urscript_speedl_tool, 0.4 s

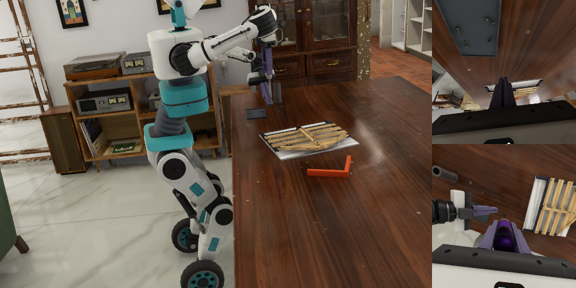R 180 421 1841, 0 100 0, 21 0 -98, 35. L 180 584 1890, 15 72 -68, 98 0 22, 2. Base. Camera 663, -5 37 93, 99 13 0

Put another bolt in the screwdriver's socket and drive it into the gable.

speedl(in_tool([0.000, 0.000, 0.000, 0.00, 0.00, 0.00]), a=5) # right
rq_move(254) # right
speedl(in_tool([-0.066, -0.015, 0.043, 0.11, -1.30, 0.06]), a=5) # left
rq_move(255) # left
set_base([0.000, 0.000, 0.000])
